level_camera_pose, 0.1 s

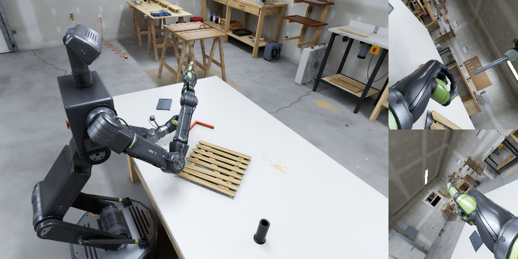R -48 539 1239, -63 -10 77, 77 -14 62, 0, tips 68 93 79, 22 37 68, 6 32 58, -11 29 56, -27 37 69. L 1 798 1192, 96 -25 -11, -12 0 -99, 0, tips 18 -40 106, 19 -52 107, 7 -44 69, -10 -41 62, -22 -40 55. Base. Camera 942, 2 59 81, 100 -4 0
R488635560437490577577486562000t500500500i500500500m500500500r500500500l500500500 L500700548596475489488500401000t500500500i500500500m500500500r500500500l500500500 B500500500

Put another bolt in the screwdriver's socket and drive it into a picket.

R489642560441490580581486557000t497502500i500502495m500504498r500502497l500501498 Lt500499500i500501499
